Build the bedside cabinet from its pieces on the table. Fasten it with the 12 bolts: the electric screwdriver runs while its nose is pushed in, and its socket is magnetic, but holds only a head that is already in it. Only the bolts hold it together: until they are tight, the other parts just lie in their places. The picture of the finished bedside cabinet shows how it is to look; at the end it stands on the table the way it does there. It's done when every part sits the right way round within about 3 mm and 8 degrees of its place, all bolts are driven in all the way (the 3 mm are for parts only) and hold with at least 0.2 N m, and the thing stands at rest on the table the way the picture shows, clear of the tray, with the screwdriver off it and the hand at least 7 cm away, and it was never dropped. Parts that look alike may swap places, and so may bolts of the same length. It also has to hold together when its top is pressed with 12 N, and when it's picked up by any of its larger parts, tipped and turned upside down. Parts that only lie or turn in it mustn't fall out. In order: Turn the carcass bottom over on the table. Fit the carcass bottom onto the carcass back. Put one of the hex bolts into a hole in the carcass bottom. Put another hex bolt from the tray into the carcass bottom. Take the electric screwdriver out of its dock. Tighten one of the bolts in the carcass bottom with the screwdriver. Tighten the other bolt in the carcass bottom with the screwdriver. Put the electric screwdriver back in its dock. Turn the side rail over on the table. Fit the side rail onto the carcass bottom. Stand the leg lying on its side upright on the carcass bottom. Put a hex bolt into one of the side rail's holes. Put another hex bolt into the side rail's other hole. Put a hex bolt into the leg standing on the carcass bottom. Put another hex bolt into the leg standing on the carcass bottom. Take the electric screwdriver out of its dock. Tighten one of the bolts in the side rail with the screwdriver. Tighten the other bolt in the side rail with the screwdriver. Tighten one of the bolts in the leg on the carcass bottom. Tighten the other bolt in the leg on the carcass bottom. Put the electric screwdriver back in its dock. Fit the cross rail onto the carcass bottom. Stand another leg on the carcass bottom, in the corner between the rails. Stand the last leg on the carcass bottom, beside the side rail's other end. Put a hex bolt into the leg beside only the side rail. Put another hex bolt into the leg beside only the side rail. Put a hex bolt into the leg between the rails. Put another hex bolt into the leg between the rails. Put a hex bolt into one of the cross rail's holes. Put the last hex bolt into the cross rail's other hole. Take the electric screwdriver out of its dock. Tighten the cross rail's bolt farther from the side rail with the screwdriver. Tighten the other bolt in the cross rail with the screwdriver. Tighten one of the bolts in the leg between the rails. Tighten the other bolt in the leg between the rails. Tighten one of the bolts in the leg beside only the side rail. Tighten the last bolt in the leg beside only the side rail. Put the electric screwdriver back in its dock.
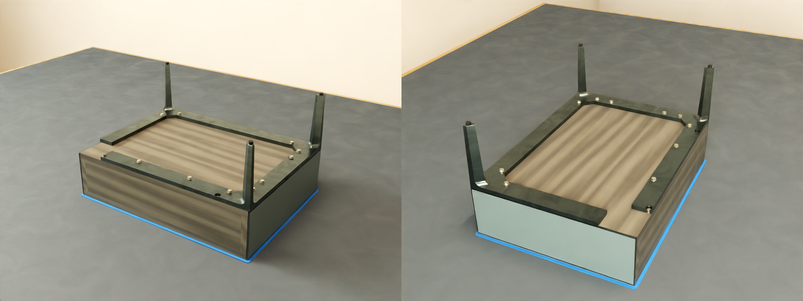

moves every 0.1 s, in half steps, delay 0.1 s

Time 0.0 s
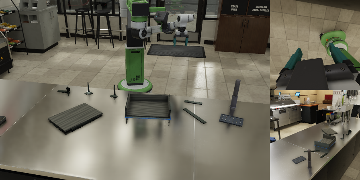C527 R599665784500600500400500490094e582642856

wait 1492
R497502489500502500500e503488497
R491506473500506500493e508472492
R481512449500510500500e515450483
R472518428500512500487e521430466
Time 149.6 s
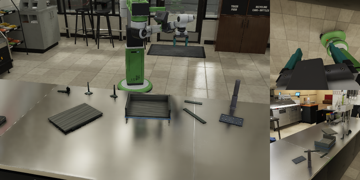C527 R598666781500600500400500492094e583639855

R466522412500516500500e528416450
R460528404500518500494e540444428
R459524400498518499500
R461526400498518501494e549500403
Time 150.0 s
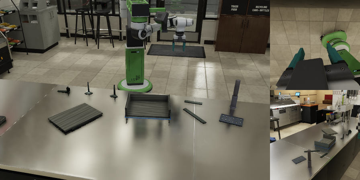C527 R591670763500600501400500503075e589624844

R462526403498516501500
R463526405498516499500
R475518433500512500500
R490506475500506500500e511528466
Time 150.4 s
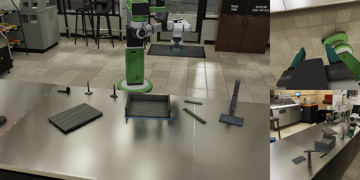C527 R583676742499600500401499516069e599625822

R499500498e505544491
R495502495498502499494e506552487
R481512464500508500500e512548449
R468522435500512500500
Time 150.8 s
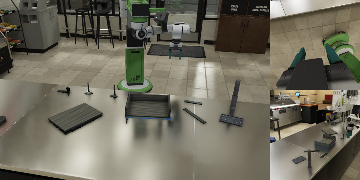C527 R581677738499600500402499519069e601634817

R474522451500510500504e508532438
R490502483e501536471
Re499544489
R491504487500502500494
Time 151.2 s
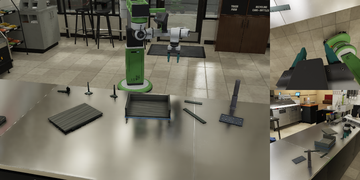C527 R576681729499600500403499525063e603641804

R469518454501510498500
R447524428501518498488e497528404
R433526420500520500500
R428524423500520500489
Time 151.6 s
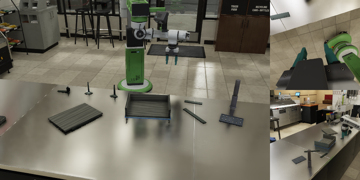C527 R570684720500600500405500532055e603647792

R424522428500520500500
R423526434500520500494e477502409
R419528441498518499500e473496416
R413528446498518499494
